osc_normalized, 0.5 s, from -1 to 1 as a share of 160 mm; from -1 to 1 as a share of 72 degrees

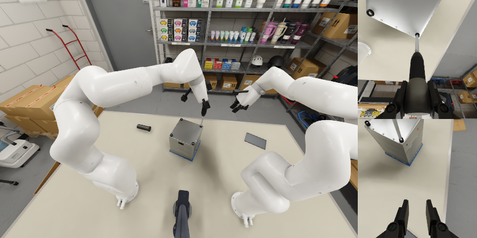R 537 -288 1058, -9 50 -86, 99 17 0, 30. L 440 -79 1157, 7 -44 -90, 99 14 1, 34. Camera -81 9 1568, 68 8 -73, 11 -99 0

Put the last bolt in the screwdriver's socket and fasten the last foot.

[0.000, 0.000, 0.000, 0.000, 0.000, 0.000, 0.33, -0.351, 0.071, 0.059, 0.000, 0.000, 0.000, 0.56]
